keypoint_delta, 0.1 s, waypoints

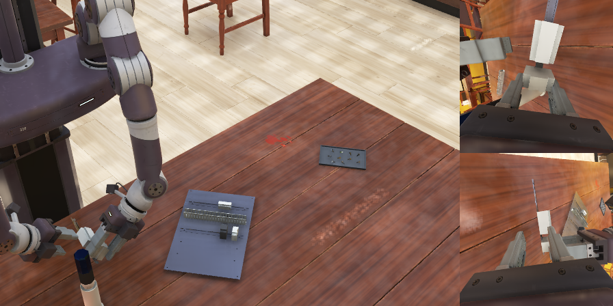R -398 1088 966, 41 71 57, 62 -67 40, 41. L -315 1116 962, -60 72 -36, 62 70 37, 46. Base. Camera 1218, 0 64 77, 100 -1 0

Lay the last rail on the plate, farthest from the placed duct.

R500472478471509495477519501 L543498499500501521512520513 B500499500
